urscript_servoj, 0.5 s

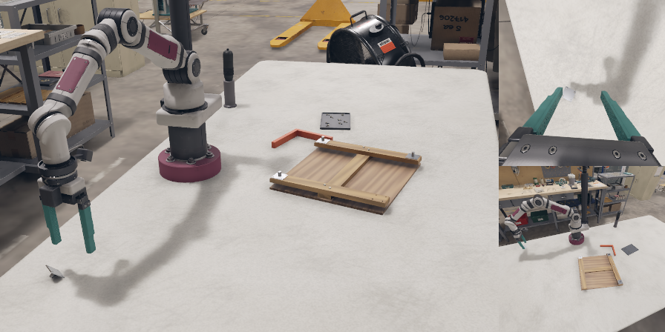R joints 93 54 69 -18 67 -14, -23 -512 832, 1 0 -100, 99 -13 1, 76. Camera 624 -1317 1419, -30 86 -41, 95 31 -4
servoj([1.6187, 0.9436, 1.2027, -0.3170, 1.1715, -0.2396])
rq_move(14)

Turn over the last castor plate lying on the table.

servoj([1.6839, 1.0871, 0.9812, -0.3575, 1.2681, -0.3498])
